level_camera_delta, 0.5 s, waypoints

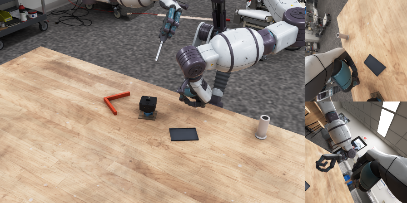R 66 557 1315, -30 73 -62, 26 -56 -79, 24, tips 14 34 152, 36 77 154, 9 80 155. L 157 777 1151, -39 78 50, -91 -42 -4, 0, tips 25 -51 133, 28 -66 134, 9 -55 81. Base. Camera 1699, 1 56 83, 100 -3 0

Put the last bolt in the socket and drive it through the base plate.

R577522454500500500485t506531490i497487495m499483493 L506439502544471516500t500497499i501504498m500500498 B500500500
